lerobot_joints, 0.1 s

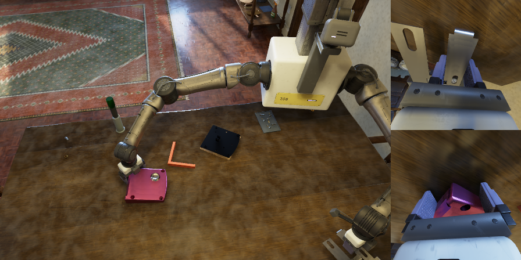R joints 39 80 -55 63 90 -73 -71, 392 -732 18, 0 0 -100, -78 63 0, 92. L joints 75 25 -80 73 67 -88 80, 650 162 81, 14 9 -99, -54 84 0, 39. Torso joints 491. Base. Camera 986 -371 1095, -63 -7 -77, -10 100 -1
{"right_j1.pos": 38.5, "right_j2.pos": 79.7, "right_j3.pos": -54.6, "right_j4.pos": 62.7, "right_j5.pos": 90.2, "right_j6.pos": -72.6, "right_j7.pos": -70.7, "right_grip.pos": 98, "left_j1.pos": 75.1, "left_j2.pos": 24.8, "left_j3.pos": -80.3, "left_j4.pos": 73.0, "left_j5.pos": 66.6, "left_j6.pos": -87.6, "left_j7.pos": 80.2, "left_grip.pos": 41, "t1.pos": 491.1, "forward.pos": 0.0, "left.pos": 0.0, "turn_left.pos": 0.0}

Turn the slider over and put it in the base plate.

{"right_j1.pos": 38.4, "right_j2.pos": 79.8, "right_j3.pos": -54.6, "right_j4.pos": 63.7, "right_j5.pos": 90.0, "right_j6.pos": -72.5, "right_j7.pos": -69.8, "right_grip.pos": 98, "left_j1.pos": 75.2, "left_j2.pos": 25.0, "left_j3.pos": -80.2, "left_j4.pos": 73.2, "left_j5.pos": 66.5, "left_j6.pos": -87.5, "left_j7.pos": 80.2, "left_grip.pos": 29, "t1.pos": 491.2, "forward.pos": 0.1, "left.pos": 0.0, "turn_left.pos": 0.0}
